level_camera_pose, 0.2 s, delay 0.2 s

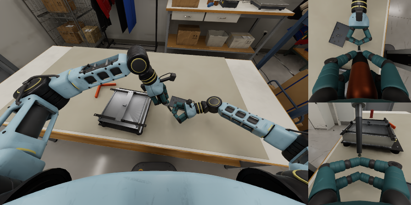R 99 522 284, -91 42 0, 0 0 100, 0, tips 19 -4 108, 19 5 109, -19 6 107, -19 -5 110. L 42 386 283, 42 91 -2, -1 -2 -100, 11, tips 19 14 130, 19 -13 130, -19 -4 129, -19 5 130. Base. Head 0 55. Camera 607, 0 82 57, 100 0 0
R525631321409542500500500600000t500500500i500500500m500500500r500500500 L510596321542591498499498400011t500500500i500500500m500500500r500500500 B500500500 E500500

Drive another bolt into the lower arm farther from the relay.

R524629321409542500500500600000t500504497i500494495m500495497r500508494 L510596321542591498499498400000t497484493i510525487m504533471r502468474
